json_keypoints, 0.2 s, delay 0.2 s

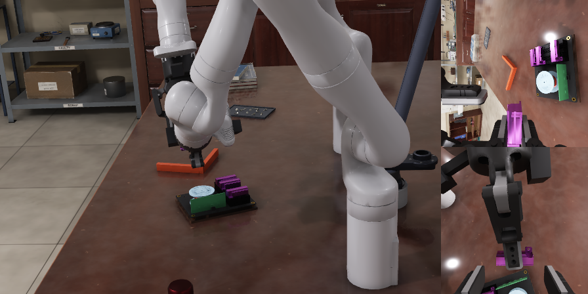R 429 95 999, -16 50 -85, 99 13 -11, 66. L 417 135 968, 17 -83 -53, -17 51 -85, 14. Camera 175 1571 1524, 12 -92 -36, -99 -10 -7
{"right": {"points": [447.7, 35.1, 1101.1, 386.2, 89.8, 1003.7, 471.4, 101.2, 994.6]}, "left": {"points": [396.8, 234.6, 1031.6, 414.5, 143.6, 953.5, 420.3, 126.4, 982.3]}}

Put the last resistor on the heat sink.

{"right": {"points": [442.9, 50.4, 1077.3, 381.6, 105.3, 979.8, 466.8, 116.6, 970.9]}, "left": {"points": [396.8, 234.7, 1031.7, 415.7, 140.1, 959.6, 419.1, 130.0, 976.5]}}
